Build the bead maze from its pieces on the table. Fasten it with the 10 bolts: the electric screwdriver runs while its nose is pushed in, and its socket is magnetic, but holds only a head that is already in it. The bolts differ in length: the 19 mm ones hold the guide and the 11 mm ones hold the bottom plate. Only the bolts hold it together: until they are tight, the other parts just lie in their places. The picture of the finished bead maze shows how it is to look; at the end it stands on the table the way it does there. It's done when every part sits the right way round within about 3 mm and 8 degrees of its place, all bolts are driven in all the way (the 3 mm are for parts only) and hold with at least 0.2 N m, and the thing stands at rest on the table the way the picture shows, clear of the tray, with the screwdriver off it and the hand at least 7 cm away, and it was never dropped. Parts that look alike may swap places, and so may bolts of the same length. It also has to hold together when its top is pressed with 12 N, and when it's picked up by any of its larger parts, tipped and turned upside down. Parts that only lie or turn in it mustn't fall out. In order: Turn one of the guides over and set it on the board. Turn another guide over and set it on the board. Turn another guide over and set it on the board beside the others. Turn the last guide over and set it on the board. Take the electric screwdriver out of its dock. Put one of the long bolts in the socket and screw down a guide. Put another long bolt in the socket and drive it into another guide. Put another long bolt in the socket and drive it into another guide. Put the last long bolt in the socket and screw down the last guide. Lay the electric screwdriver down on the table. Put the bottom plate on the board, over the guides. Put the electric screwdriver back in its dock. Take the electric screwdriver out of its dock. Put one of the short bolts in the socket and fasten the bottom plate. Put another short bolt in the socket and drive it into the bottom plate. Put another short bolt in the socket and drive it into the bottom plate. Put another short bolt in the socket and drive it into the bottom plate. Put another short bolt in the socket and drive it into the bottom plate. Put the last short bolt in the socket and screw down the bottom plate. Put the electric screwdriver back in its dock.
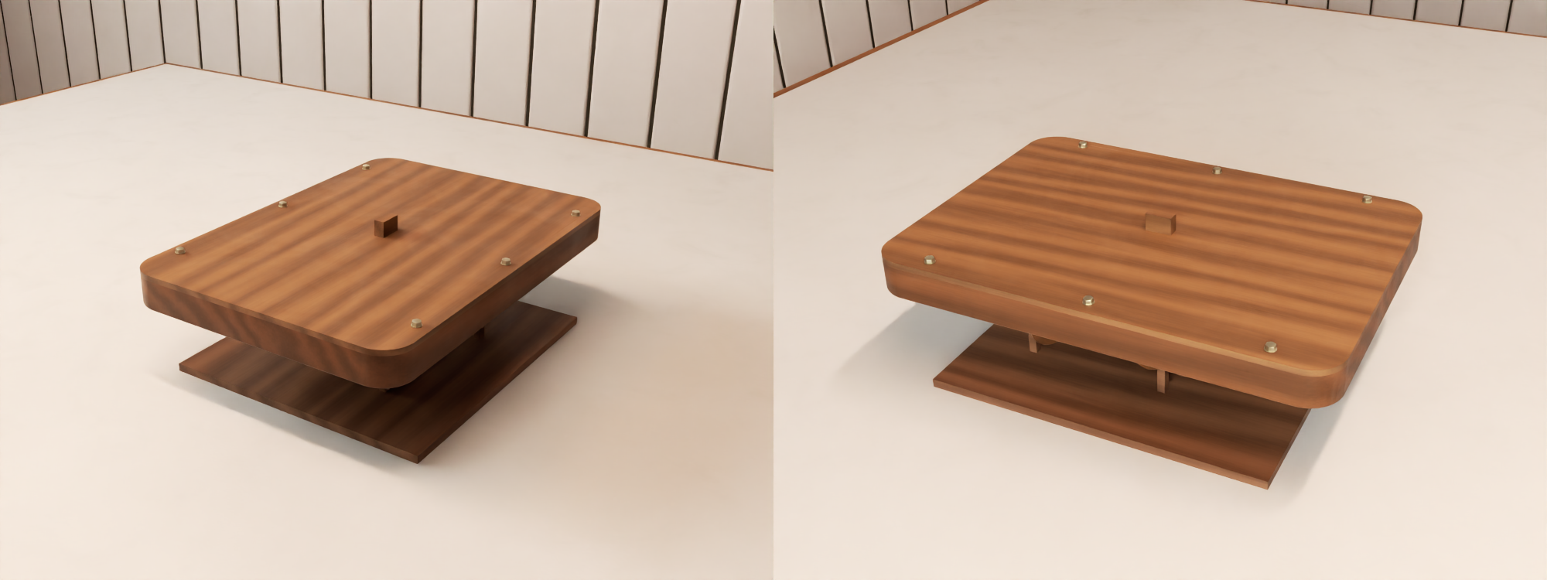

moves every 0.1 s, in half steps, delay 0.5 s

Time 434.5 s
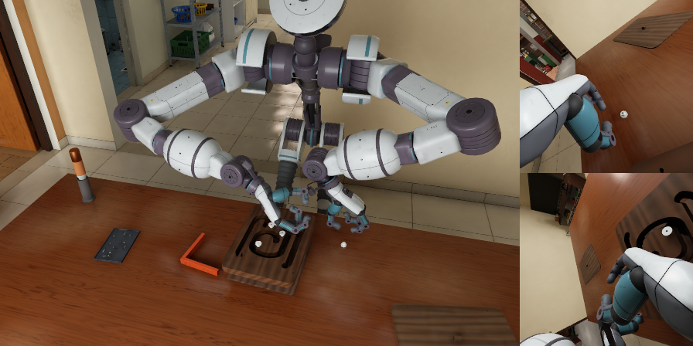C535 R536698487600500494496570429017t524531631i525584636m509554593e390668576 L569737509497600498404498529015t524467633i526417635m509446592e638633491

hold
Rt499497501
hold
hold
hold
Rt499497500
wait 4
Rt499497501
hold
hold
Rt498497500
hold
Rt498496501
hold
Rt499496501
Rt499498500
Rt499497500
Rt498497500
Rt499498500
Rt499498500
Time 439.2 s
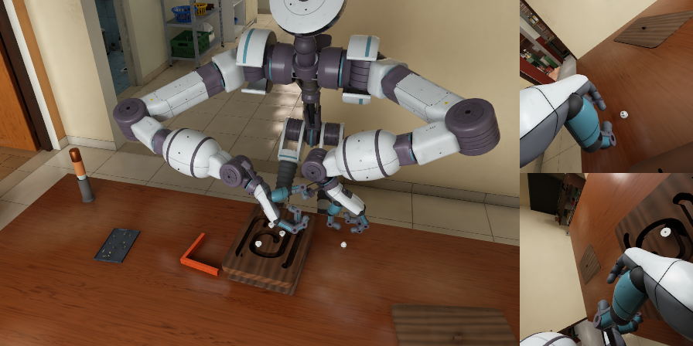C535 R534698487600500493495570429029t526520633i525584636m509554593e390667576 L569737509499600500404499529015t524467633i526417635m509446592e638633490

R491500500t500502500
hold
hold
hold
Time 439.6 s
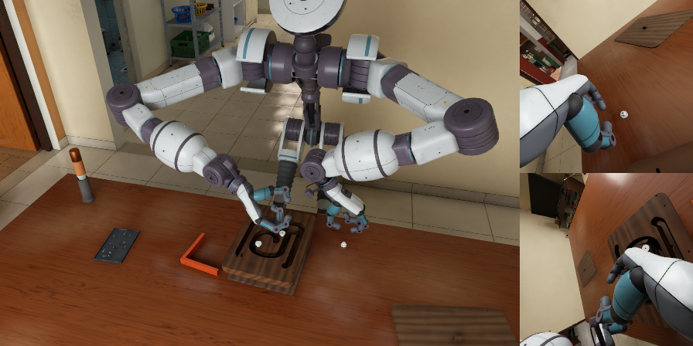C535 R521698488600500493495570429019t524530633i525584636m509554593e384656583 L569737509500600500404500528015t524467633i526417635m509446592e637633490

hold
hold
hold
hold
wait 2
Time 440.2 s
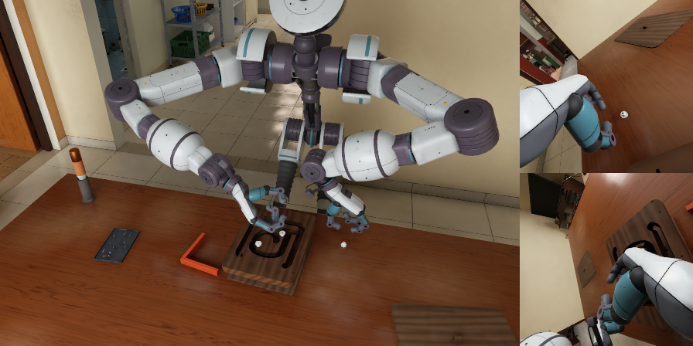C535 R519698488600500493495570429016t524533633i525584636m509554593e383653585 L569737509500600500404500528015t524467633i526417635m509446592e637633490

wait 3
L498502496
L498506492
L496510482
L495514471
L494518468
L495520469
L494520478
L497520488
L500520496
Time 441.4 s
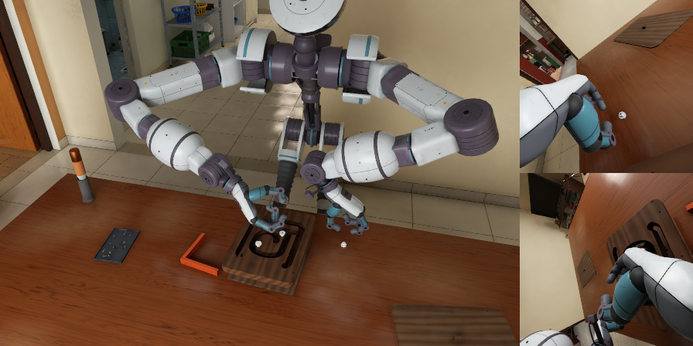C535 R519698488600500493495570429016t524533633i525584636m509554593e383653585 L569738507500600500404500528015t524467633i526417635m509446592e637633490

L501518497
L499512498
L498508501
L500504500
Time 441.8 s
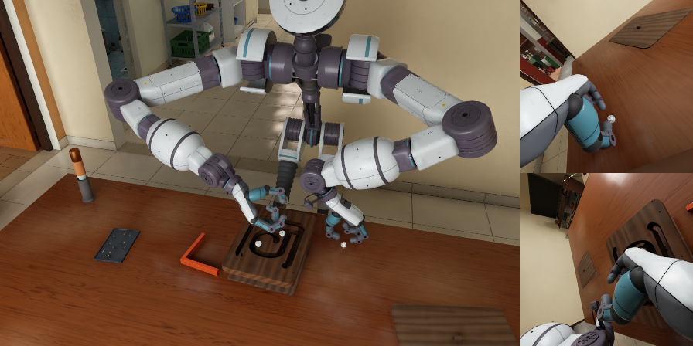C535 R519698488600500493495570429016t524533633i525584636m509554593e383653585 L567742501500600501404500528015t524467633i526417635m509446592e636635490

L500504500
hold
hold
hold
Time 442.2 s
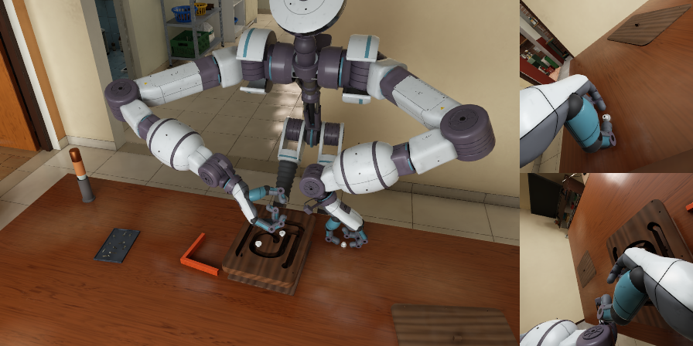C535 R519698488600500493495570429016t524533633i525584636m509554593e383653585 L567745500500600500404500528015t524467633i526417635m509446592e635637489

Li500499501
hold
L500500500
Li499499501
L500502500i499499501
hold
Lt500498500i500502501
Lt500495500i501505500
hold
L498502501
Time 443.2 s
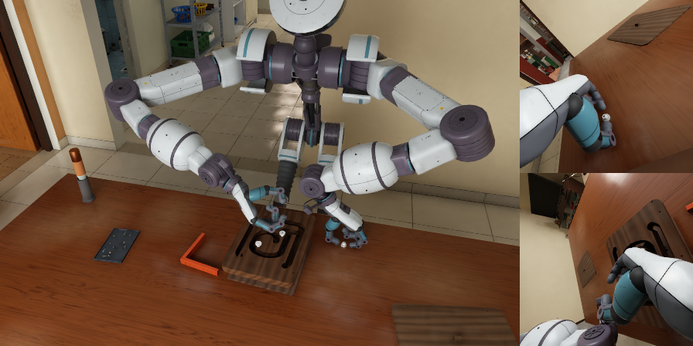C535 R519698488600500493495570429016t524533633i525584636m509554593e383653585 L567746500500600500404500528015t524467633i526417635m509446592e635637489

L498500501i500502500
hold
Lt500503500
Lt500500499i500503499m500500498
Lt500499499m500501496
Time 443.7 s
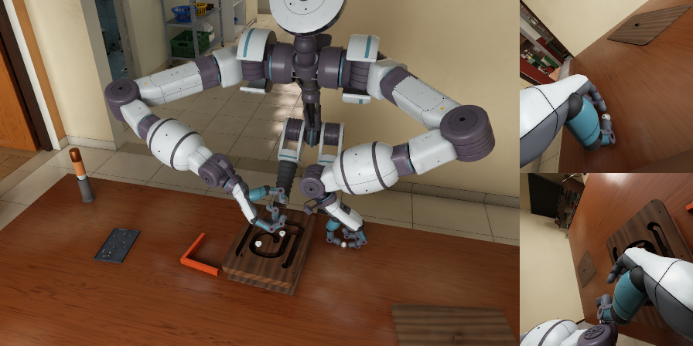C535 R519698488600500493495570429016t524533633i525584636m509554593e383653585 L567746500500600500404500528009t524463633i526421635m509446592e635637489

Li500503499
L500502500t500498500i500502500m500500496
Lt500498500i500502500m500500496
Li500502500m500500496
Lt500498499i500502500m500500496
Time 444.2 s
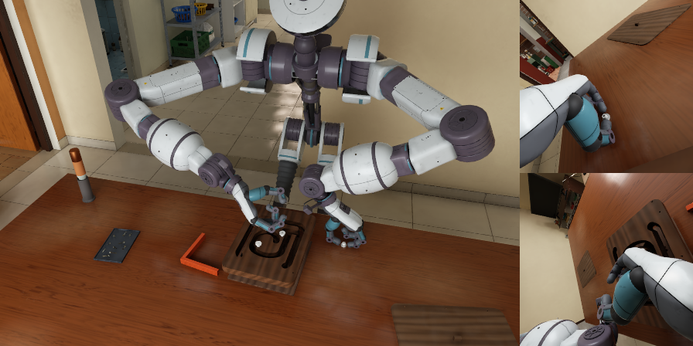C535 R519698488600500493495570429016t524533633i525584636m509554593e383653585 L567746500500600500404500528009t524464633i526423635m509446592e635637489

Lt500498499i500502500m500500497
Lt500498500i500502500m500499497
Lt500498500
Lt500497500i500503500m500498498
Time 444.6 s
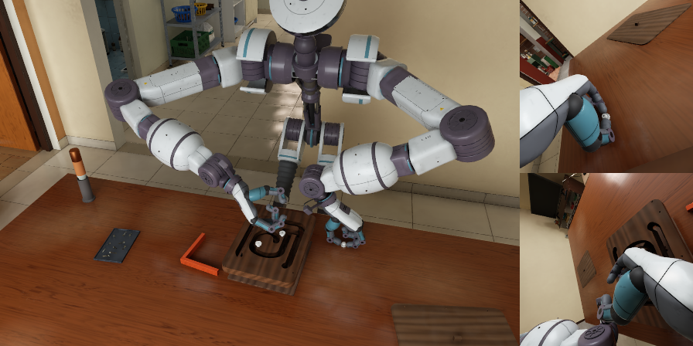C535 R519698488600500493495570429016t524533633i525584636m509554593e383653585 L567746500500600500404500528004t524461633i527426634m509446587e635637489

Lm500499499
L500502500
Lt500496499i500503499
hold
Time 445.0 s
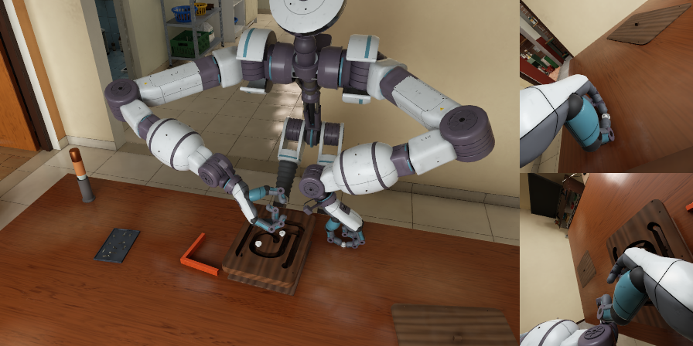C535 R519698488600500493495570429016t524533633i525584636m509554593e383653585 L567746500500600500404500528002t524460632i527427634m509446583e635637489

hold
Li501504499
hold
hold
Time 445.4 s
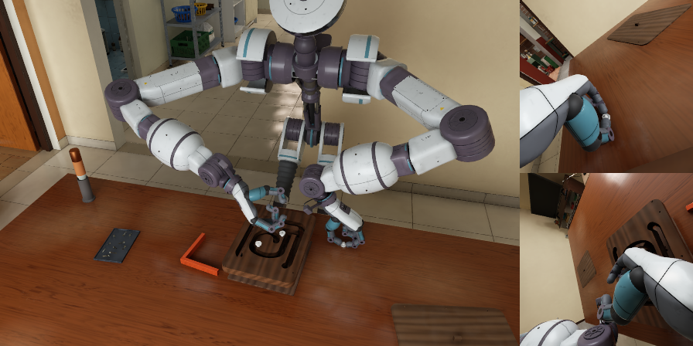C535 R519698488600500493495570429016t524533633i525584636m509554593e383653585 L567746500500600500404500528003t524460633i527428635m509445581e635637489

hold
Le581662550
hold
L510504498
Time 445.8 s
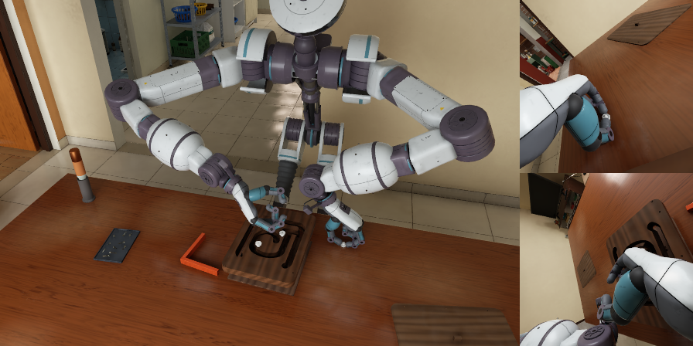C535 R519698488600500493495570429016t524533633i525584636m509554593e383653585 L567746500500600500404500528003t524460633i527428635m509445581e635637489

hold
Li500503499
hold
hold
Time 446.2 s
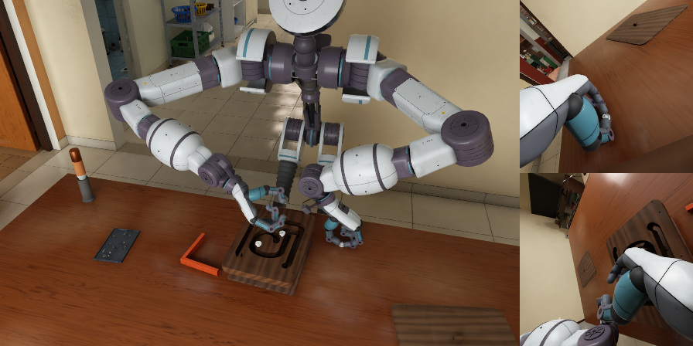C535 R518698488600500493495570429016t524533633i525584636m509554593e383653585 L566746501500600501404500529003t524460633i527428635m509445581e637642490

hold
hold
hold
hold
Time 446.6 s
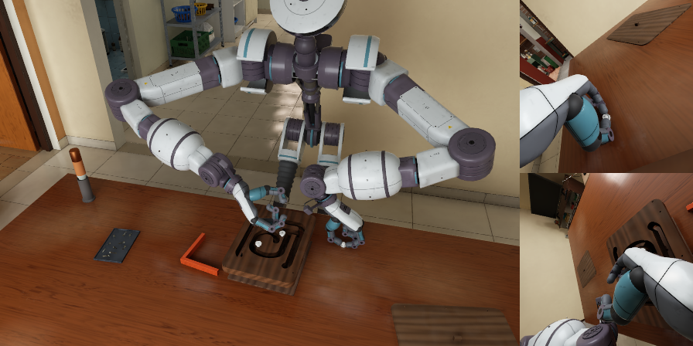C535 R519698488600500493495570429016t524533633i525584636m509554593e383653585 L567746500500600500404500528003t524460634i527428635m509445581e645657496

hold
hold
hold
hold
hold
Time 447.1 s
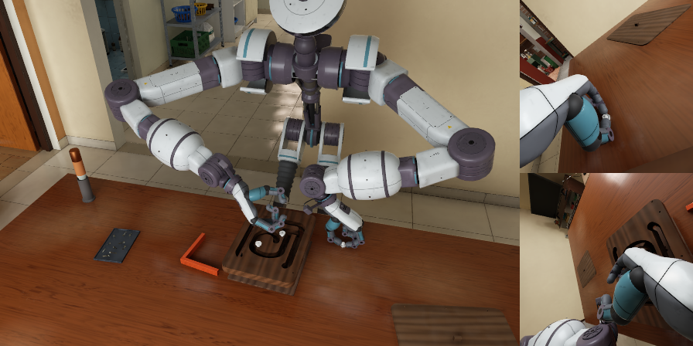C535 R519698488600500493495570429016t524533633i525584636m509554593e383653585 L567746500500600500404500528003t524460634i527428635m509445581e645657496

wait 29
L500500500
L500498500e496486495
L500488500e494472492
L500478500e496464491
L502468499503500501500e498456492
L502462499504498500500e498444492
L503460496507496501500e499436494
L502462495510496502500e500432496
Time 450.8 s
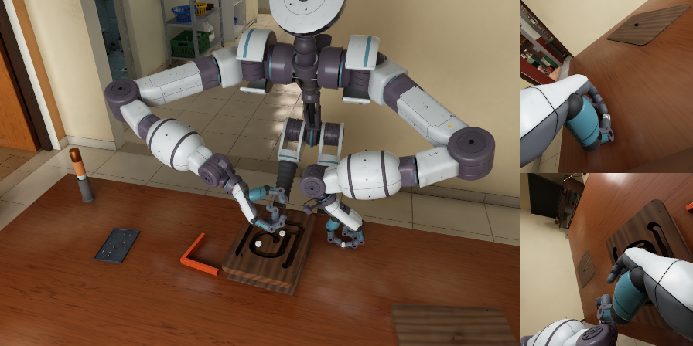C535 R519698488600500493495570429016t524533633i525584636m509554593e383653585 L567745500500600500404500528003t524460634i527428636m509445581e645657495

L506470493512494503500i501503498e507444501
L507470490512492503500e513452505
L507474490513492505500e517462508
L507480492516492506500e519468509
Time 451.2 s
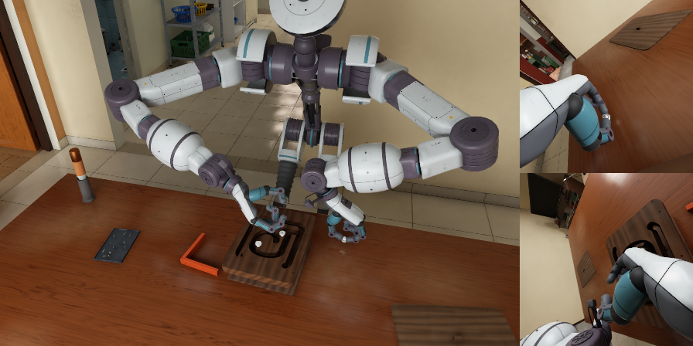C535 R519698488600500493495570429016t524533633i525584636m509554593e383653585 L567739500500600502404499527003t524460634i527428636m509445581e644648494

Re500500500 L507482492516490506500
L509482491516490506500
L508482489517492508500
L509490491519492507500
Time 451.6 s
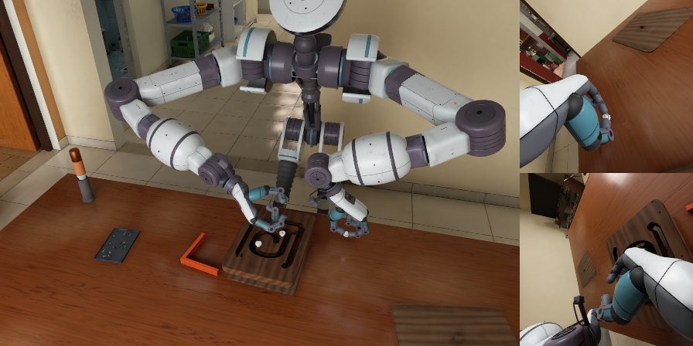C535 R519698488600500493495570429016t524533633i525584636m509554593e383652585 L568732499497600509403495523003t524460634i527428635m509445581e645636494

L507488488517490508500
L507488490517490508500
L507488492515490508500
L507486492515492508500
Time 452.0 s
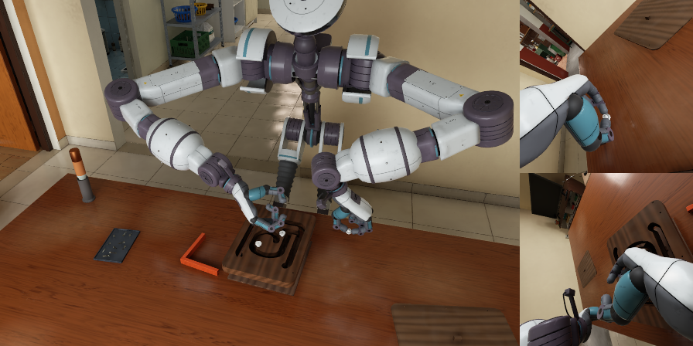C535 R519697488600500493495570429016t524533633i525584636m509554593e383652585 L570728498491598520402488515003t524460634i527428635m509445581e650630496

L507488492515492508500
L507488492513490509500
L507488490513490509500
L507488490513490509500
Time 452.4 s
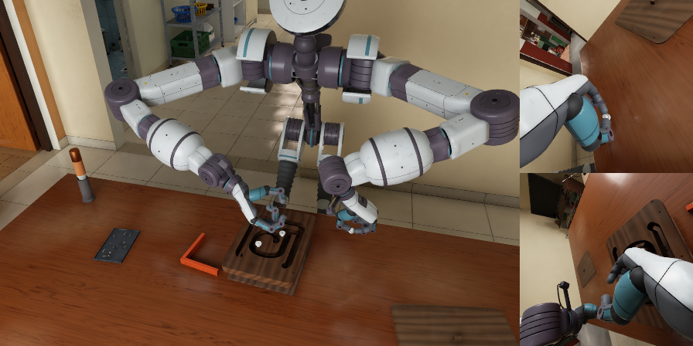C535 R519698488600500493495570429016t524533633i525584636m509554593e383653585 L571726496485594531402482507003t524460634i527428635m509445581e655631499

L507490492513492509500
L507490492513490509500
L507488492514490511500
L508488489514490511500
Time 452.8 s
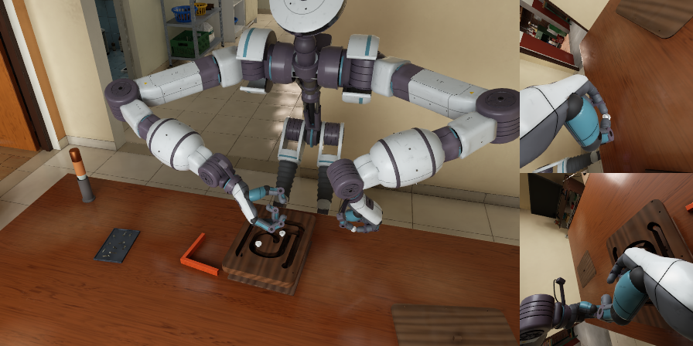C535 R519698488600500493495570429016t524533633i525584636m509554593e383653585 L572723495477589538403475499003t524460634i527428635m509445581e660631502

L507488492511492510500
L507490492511490510500
L506490493512490512500
L507490492512490512500
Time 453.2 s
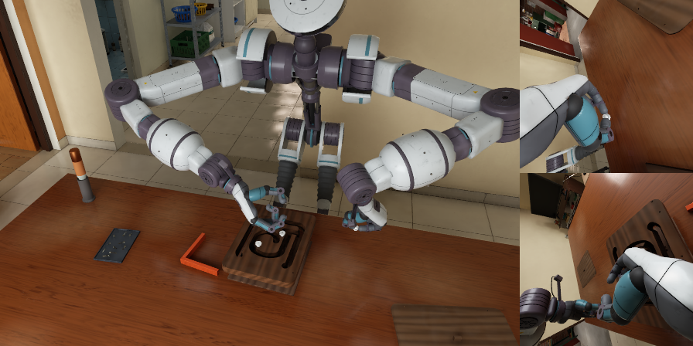C535 R519698488600500493495570429016t524533633i525584636m509554593e383653585 L573720494468584545405469489003t524460634i527428635m509445581e664632505

L507488492510492511500
L507490492510490511500
L506490493510490513500
L506490493510490513500
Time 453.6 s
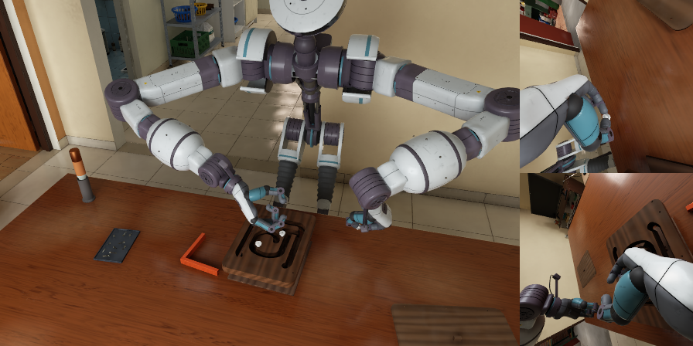C535 R519698488600500493495570429016t524533633i525584636m509554593e383653585 L574718492459577549409464480003t524460634i527428635m509445581e668633507

L507488492508490512500
L506488495508490512500
L506490495508490512500
L508490494508490512500e516498515
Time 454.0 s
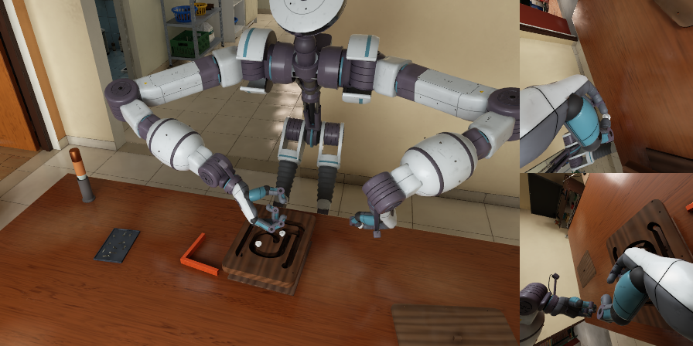C535 R519698488600500493495570429016t524533633i525584636m509554593e383653585 L575715491449569551414458471003t524460634i527428635m509445581e671634510

L507490492508490512500
L506488493506490513500
L506490495507490514500
L507490497507490514500
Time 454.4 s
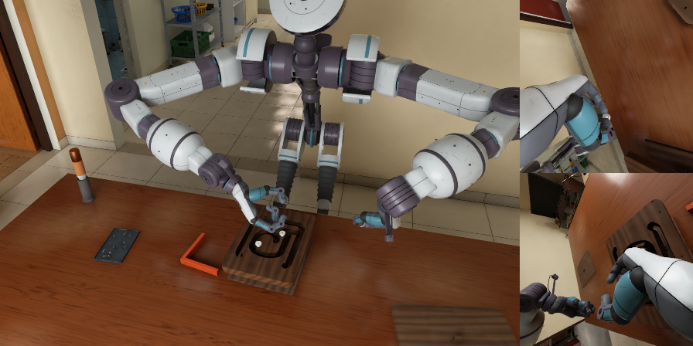C535 R519698488600500493495570429016t524533633i525584636m509554593e383653585 L576713489440562551420453463003t524460634i527428635m509445581e675635514

L506490495506488513500
L506490495506488513500
L506490495506490513500
L507492497506490513500
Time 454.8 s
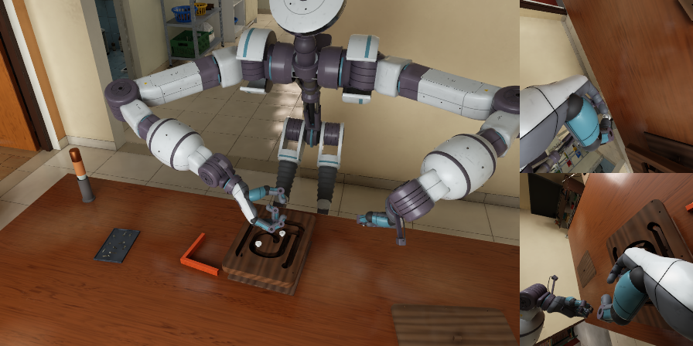C535 R519698488600500493495570429016t524533633i525584636m509554593e383653585 L576710488432554550427449455003t524460634i527428635m509445581e678635517

L509490496503490512500
L509490496504488514500
L509490496504488514500
L509490496504488514500
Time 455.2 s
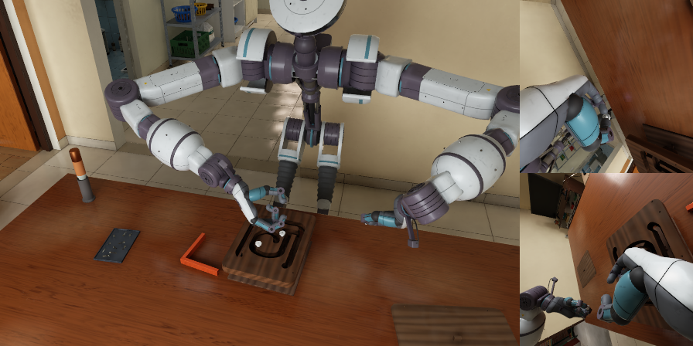C535 R519698488600500493495570429016t524533633i525584636m509554593e383653585 L577708487423545546436444447003t524460634i527428635m509445581e682637521

L507490497501490513500
L507490497501488513500
L509490496501488513500
L511488495501488513500
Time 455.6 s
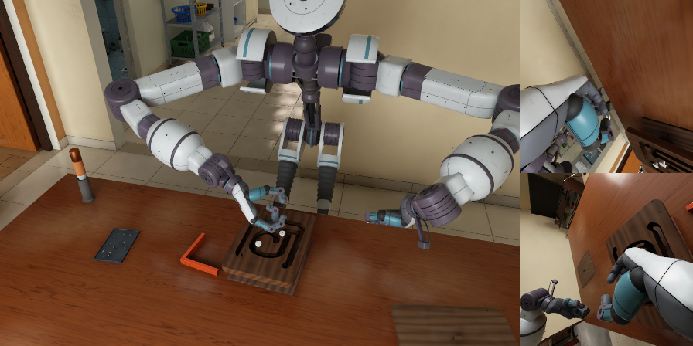C535 R519698488600500493495570429016t524533633i525584636m509554593e383653585 L579705486416536541445441441003t524460634i527428635m509445581e685638525

R508500498 L512488497501488513500
R518500496501498502500 L510490498501488515500
R535500495501496502500 L509490496501488515500
R551500491501494502500 L509490496500488513500
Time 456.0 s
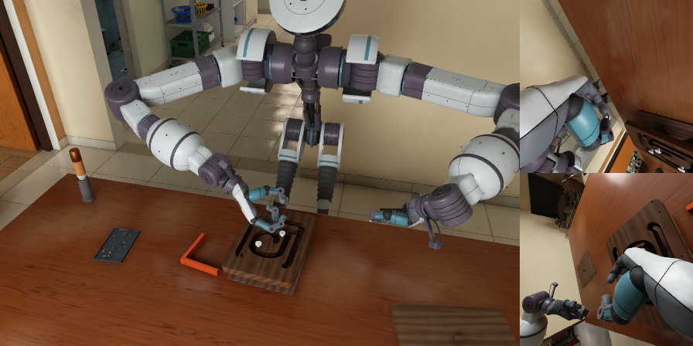C535 R519698488600500493495570429016t524533633i525584636m509554593e383653585 L580703485411528535455437436003t524460634i527428635m509445581e689639529

R572500488501492502500e532516441 L509488496500486513500
R587496488502492504500 L511488499500486513500
R600498491 L508488498500486513500
R605500493498502501500 L504488498499488512500
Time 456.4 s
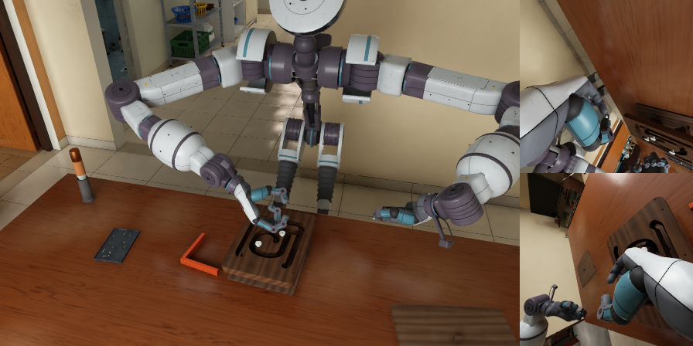C535 R521698488600501494495570429016t524533633i525584636m509554593e383653583 L582700484406519527467434432003t524460634i527428635m509445581e693639535

R601502495499506498500 L497490499499488512500
R593500496498508496500e564600461 L493490499499488512500
R581500499498508496500 L488494499498490510500
R572500502498508496500 L480494500497492508500
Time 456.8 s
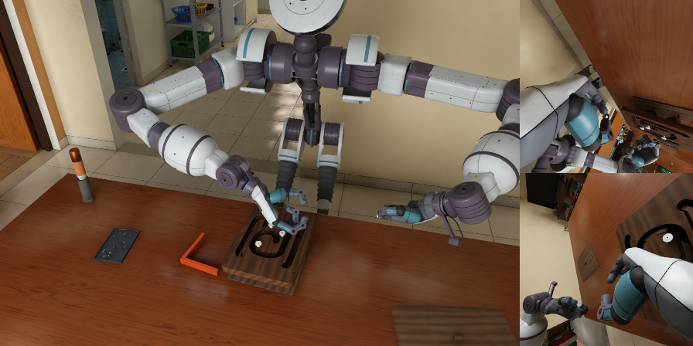C535 R536698486600503500498571430016t524533633i525584636m509554593e390656572 L583697483402510518480431430003t524460634i527428635m509445581e697640540

R555500501 L477496502
R541500498499504498500e535536486 L475498503
R526500499 L478500501
R518500500 L483500501
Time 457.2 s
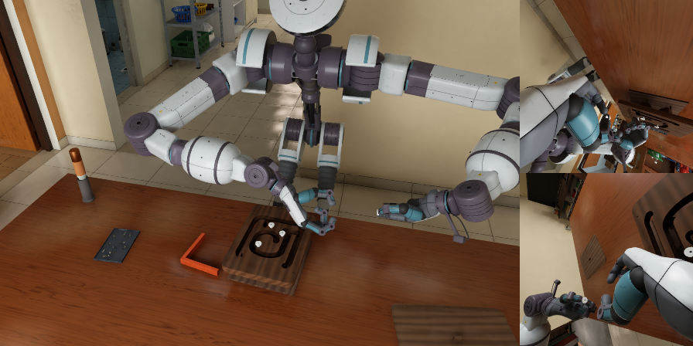C535 R556698485600502497496570429016t524533633i525584636m509554593e402674562 L583695482401503510491430429003t524460634i527428635m509445581e699640545

L489500501
R504500500
hold
hold
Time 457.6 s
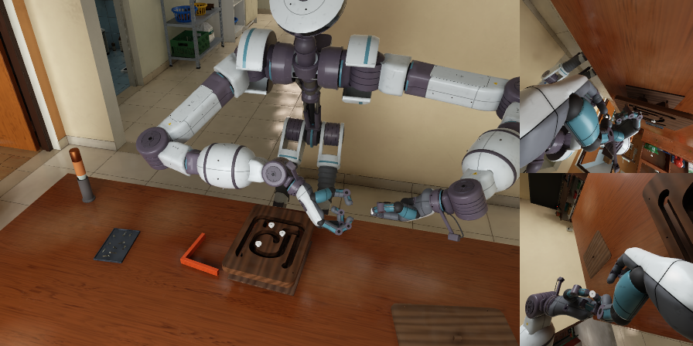C535 R567697485600500494495570429016t524533633i525584636m509554593e411685557 L578694482400500507495429430003t524460634i527428635m509445581e699640545

hold
hold
hold
hold
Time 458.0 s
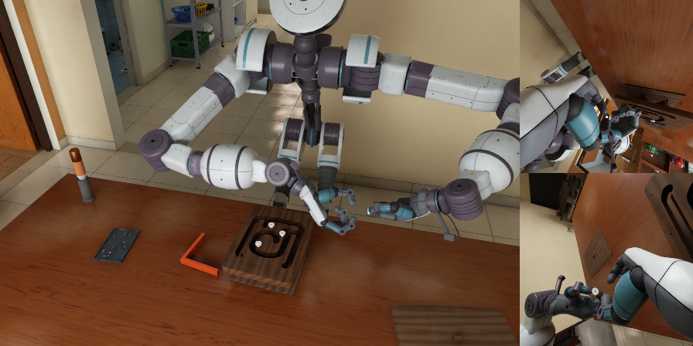C535 R569698485600500493495570429016t524533633i525584636m509554593e414687556 L576694482400500507495429430003t524460634i527428635m509445581e699640544

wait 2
R502498499
R507496497
R514492491
R525490486
R532488483
R532492487
R525496493e522504481
R520498500
R513500500
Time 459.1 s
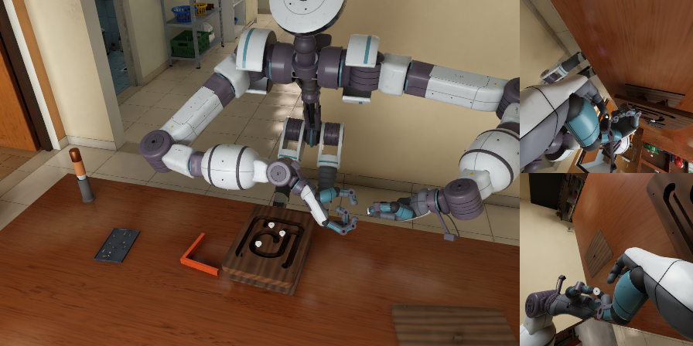C535 R570697484600500493495570429016t524533633i525584636m509554593e415687555 L576694482400500507495429430003t524460634i527428635m509445581e699640544

hold
R502500499
hold
hold
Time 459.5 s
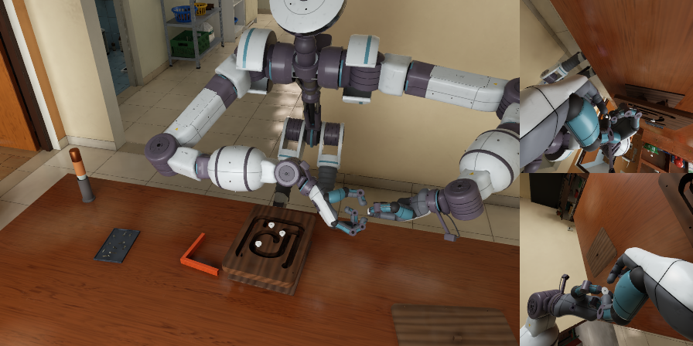C535 R576695482600500493495570429016t524533633i525584636m509554593e420688551 L576694482400500507495429430003t524460634i527428635m509445581e699641544

hold
Rt500502500i500496500
Rt500504500i501495500
Ri501495500
Rt500503500
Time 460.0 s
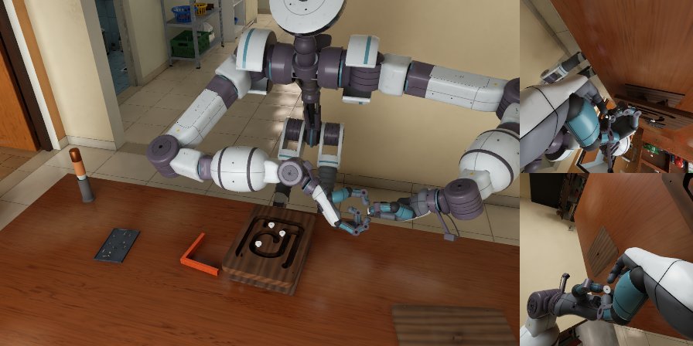C535 R578695482600500493495570429016t524533633i525584636m509554593e422689550 L576694482400500507495429430003t524460634i527428635m509445581e699641544

Rt500502500
Rt500502500
Rt500499499i500498499m500500499
Rt500501499i500496499m500500496
Ri500495499
Rm500500496
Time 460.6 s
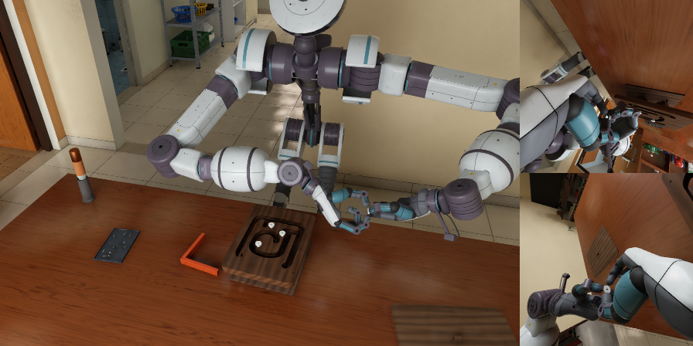C535 R578695482600500493495570429009t524537633i526578636m509554593e422689550 L576694482400500507495429430003t524460634i527428635m509445581e699641544

Rt500502499i500497499m500500496
Rt500503499i500497499m500500496
Rm500500496
Ri500497499m500500496
Rt500502500
Rm500501497
